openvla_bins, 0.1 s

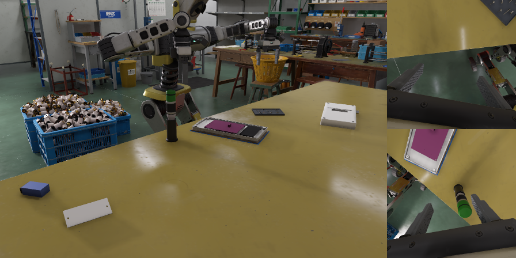R -40 -196 1195, 1 94 35, 19 34 -92, 78. L 414 -373 1745, 0 93 36, -92 14 -36, 110. Base. Camera 490, 0 -93 -36

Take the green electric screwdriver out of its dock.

117 133 121 128 126 128 167 128 128 128 128 128 128 255 128 128 128
